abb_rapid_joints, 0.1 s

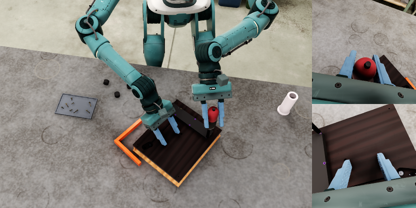R joints 76 35 -85 74 -100 45 0, 651 -137 826, 49 39 -78, 63 -78 0, 56. L joints 90 -1 -80 53 -138 70 54, 709 -18 1001, 77 2 -64, -3 -100 -7, 33. Torso joints 310. Base. Camera 1154 -239 1830, -54 6 -84, 10 100 0
T_ROB_R: MoveAbsJ [76.0,35.0,-85.0,73.7,-100.2,45.1,-0.1], vmax, fine, tool0;
T_ROB_R: g_MoveTo 55.9;
T_ROB_L: MoveAbsJ [90.5,-1.2,-79.6,53.0,-138.3,70.1,54.5], vmax, fine, tool0;
T_ROB_L: g_MoveTo 33.3;
Set_torso [309.8];
Set_base [0.0,0.0,0.0];

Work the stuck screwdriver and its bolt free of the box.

T_ROB_R: MoveAbsJ [75.1,33.9,-85.8,71.8,-100.0,45.5,-1.1], vmax, fine, tool0;
T_ROB_R: g_MoveTo 56.1;
T_ROB_L: MoveAbsJ [90.2,-0.7,-78.6,51.7,-136.8,69.1,53.1], vmax, fine, tool0;
T_ROB_L: g_MoveTo 10.2;
Set_torso [308.9];
